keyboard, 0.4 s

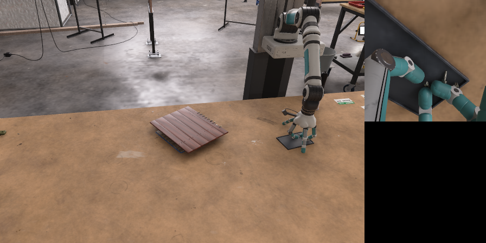R 576 862 1126, -2 100 -1, 100 2 9, 15, tips 0 -16 132, 113 -37 129, 9 12 132, -9 13 132, -113 -36 129. Base. Camera 864, 0 56 83, 100 0 0

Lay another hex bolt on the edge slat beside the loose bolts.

> x5 thumb 0 5 -3 index -4 1 3 middle -2 -2 -3 ring 1 -3 -2 little 4 0 3
